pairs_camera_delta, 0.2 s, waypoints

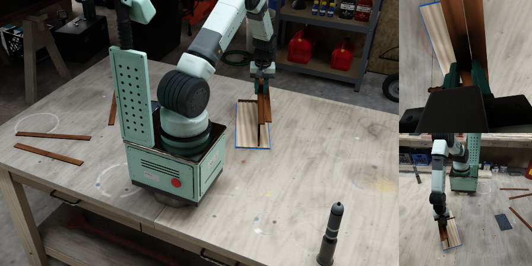R 248 -173 1722, 2 76 65, 100 4 -7, 23. Camera 1003, -1 -81 -58

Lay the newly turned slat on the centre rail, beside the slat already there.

position x=+0 y=+1 z=+1 rotation rx=+0.0 ry=+0.1 rz=+0.0 grip=-23
